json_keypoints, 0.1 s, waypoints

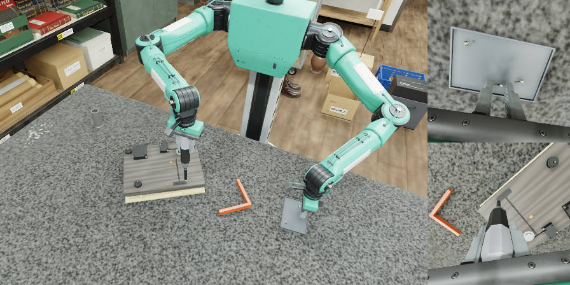R 703 -78 1005, 0 0 -100, 9 -100 0, 32. L 613 379 784, 0 0 -100, -99 -14 0, 19. Base. Camera 1359 272 1751, -67 -25 -69, -40 91 6
{"right": {"points": [703.0, -77.4, 1124.6, 700.9, -51.5, 1004.5, 705.4, -103.6, 1004.6]}, "left": {"points": [613.7, 378.5, 904.2, 594.4, 376.2, 784.2, 632.5, 381.5, 784.2]}, "base": [0.0, 0.0, 0.000]}

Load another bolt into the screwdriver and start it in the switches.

{"right": {"points": [702.2, -77.1, 1126.0, 700.8, -56.5, 1006.0, 703.8, -98.6, 1006.1]}, "left": {"points": [615.1, 379.5, 904.2, 596.2, 381.6, 784.2, 634.5, 377.7, 784.2]}, "base": [0.0, 0.9, 0.000]}
